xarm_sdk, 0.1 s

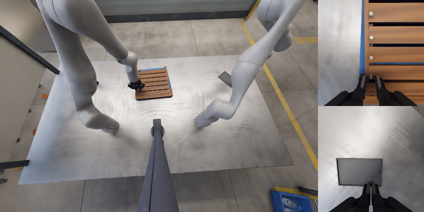R 390 -673 84, 2 3 -100, -80 -60 -3, 2. L 341 138 58, -1 0 -100, 5 -100 0, 20. Camera -104 -3 800, 36 -2 -93, -6 -100 0
right.set_servo_cartesian([390.1, -673.0, 84.1, -178.3, 0.9, -52.7])
right.set_gripper_position(18)
left.set_servo_cartesian([340.7, 137.7, 58.2, -179.8, 0.4, 2.7])
left.set_gripper_position(201)

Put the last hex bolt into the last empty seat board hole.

right.set_servo_cartesian([391.8, -629.7, 99.7, -174.4, 3.1, -40.9])
right.set_gripper_position(3)
left.set_servo_cartesian([340.8, 137.1, 59.3, -179.8, 0.3, 2.6])
left.set_gripper_position(206)
